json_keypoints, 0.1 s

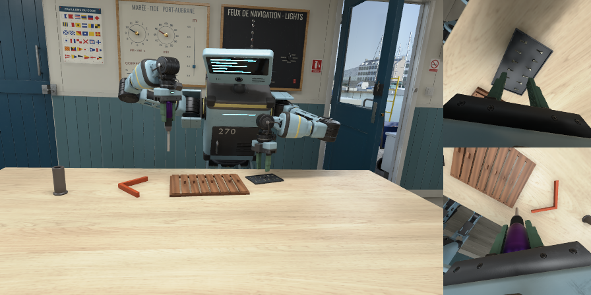R 446 -340 1032, 0 0 -100, 72 -69 0, 34. L 425 80 816, 7 2 -100, 85 53 6, 43. Base. Camera 1620 -242 1194, -97 11 -23, 10 99 4
{"right": {"points": [446.0, -340.1, 1152.0, 426.5, -321.5, 1032.0, 465.4, -359.0, 1032.0]}, "left": {"points": [417.4, 78.2, 935.5, 451.7, 96.9, 817.7, 398.8, 63.7, 813.7]}, "base": [0.0, 0.0, 0.000]}

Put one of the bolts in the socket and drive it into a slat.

{"right": {"points": [440.2, -309.5, 1150.0, 431.3, -305.1, 1030.0, 449.1, -314.3, 1030.0]}, "left": {"points": [408.3, 69.8, 933.6, 433.0, 85.4, 816.3, 414.1, 64.2, 813.0]}}
